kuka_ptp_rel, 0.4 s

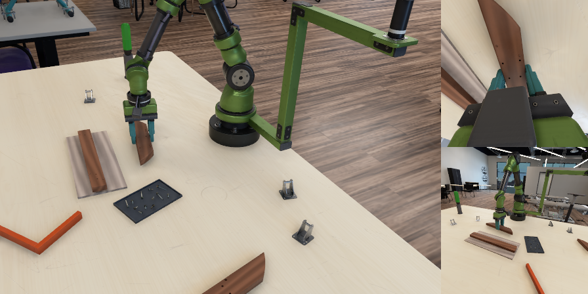R joints 20 19 8 132 -13 34 85, 293 -66 24, 0 0 -100, -98 21 0, 45. Camera 602 977 674, -42 -74 -54, -88 47 3

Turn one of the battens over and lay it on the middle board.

PTP_REL {A1 6.55, A2 -0.20, A3 6.21, A4 -7.30, A5 -4.95, A6 9.60, A7 -18.92}
GRIP(34.8)
